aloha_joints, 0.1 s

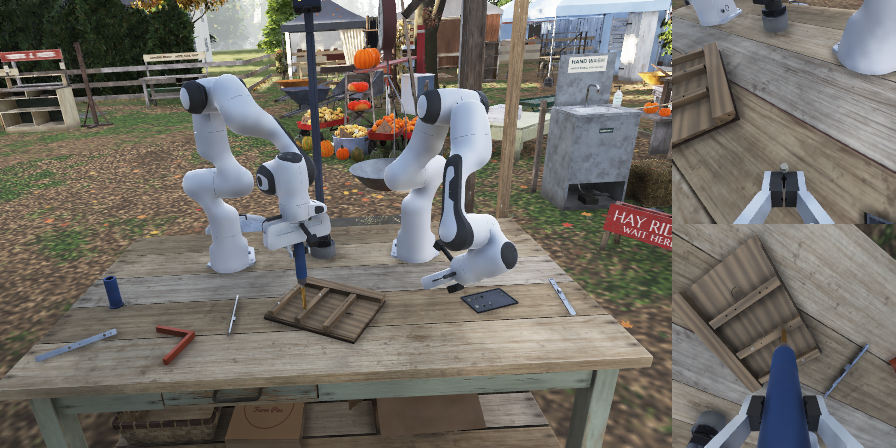R joints -3 0 41 135 0 44 8, 456 -50 232, 1 1 -100, 50 -87 0, 32. L joints -26 24 14 130 18 77 10, 422 359 96, -63 -52 -58, -59 80 -9, 2. Camera 1645 70 798, -93 -1 -38, 1 100 -5
[-0.457, 0.426, 0.252, 2.264, 0.320, 1.350, 0.182, 0.02, -0.057, -0.002, 0.722, 2.355, 0.000, 0.776, 0.139, 0.39]

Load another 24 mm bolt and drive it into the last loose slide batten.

[-0.430, 0.555, 0.292, 2.152, 0.413, 1.551, 0.274, 0.00, -0.058, 0.008, 0.721, 2.357, -0.006, 0.769, 0.143, 0.00]
